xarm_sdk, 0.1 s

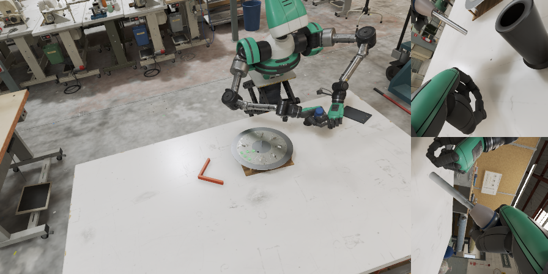R 694 -56 162, 85 33 -41, -26 94 24, 0, tips 35 64 103, 20 37 69, 5 36 69, -9 31 64, -21 30 62. L 571 84 11, 18 11 -98, -64 76 -3, 0, tips 18 -40 106, 19 -53 108, 7 -45 63, -10 -43 56, -22 -42 51. Base. Camera 1562 -770 1064, -75 12 -66, 26 96 -13
right.set_servo_cartesian([693.6, -55.6, 162.0, 149.8, 61.8, 168.1])
right.set_gripper_position(0)
right.move_thumb(35.2, 64.0, 102.5)
right.move_index(20.0, 37.3, 68.9)
right.move_middle(5.3, 36.1, 68.6)
right.move_ring(-9.0, 31.4, 64.0)
right.move_little(-21.2, 30.1, 61.8)
left.set_servo_cartesian([570.7, 83.6, 11.0, -178.1, 11.9, -139.5])
left.set_gripper_position(0)
left.move_thumb(17.5, -40.0, 105.9)
left.move_index(19.1, -52.6, 107.6)
left.move_middle(6.9, -44.5, 62.9)
left.move_ring(-9.9, -43.1, 55.8)
left.move_little(-21.9, -41.8, 50.7)
base.move(0.0, 0.0, 0.0)

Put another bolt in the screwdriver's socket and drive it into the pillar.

right.set_servo_cartesian([717.7, -18.7, 135.8, 142.8, 49.8, 164.3])
right.move_thumb(34.2, 65.9, 101.7)
right.move_index(21.0, 43.3, 55.0)
right.move_middle(6.3, 43.1, 56.6)
right.move_ring(-10.1, 41.6, 55.2)
right.move_little(-21.5, 39.2, 48.5)
left.set_servo_cartesian([570.6, 88.0, 10.9, -178.3, 16.4, -155.1])
left.move_thumb(17.9, -43.9, 103.7)
left.move_index(20.2, -47.0, 104.1)
left.move_middle(6.9, -44.5, 62.8)
left.move_ring(-10.0, -42.6, 55.9)
left.move_little(-21.6, -41.8, 50.7)
